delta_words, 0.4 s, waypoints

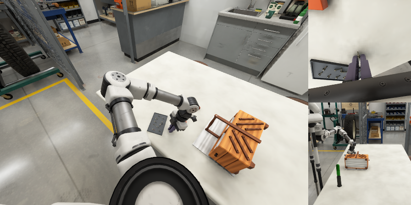R 101 650 342, -36 93 -11, 30 0 -95, 7. Base. Head 5 49. Camera 664, 0 76 65, 100 0 0

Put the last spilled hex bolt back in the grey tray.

R up 3 close 3 B500500500
